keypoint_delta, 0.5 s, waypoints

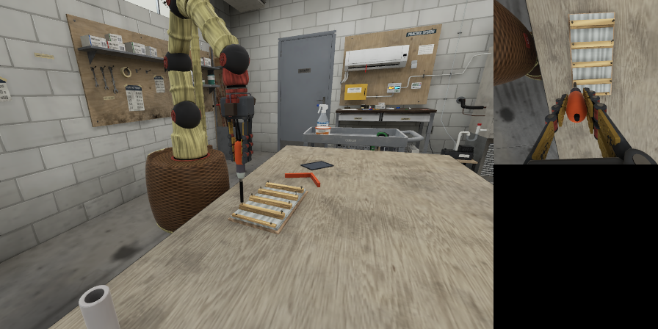R -27 180 683, 1 100 -1, 87 -1 -49, 34. Base. Camera 1141, -1 29 96, 100 3 0

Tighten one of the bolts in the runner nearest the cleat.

R499503501509501495492501505
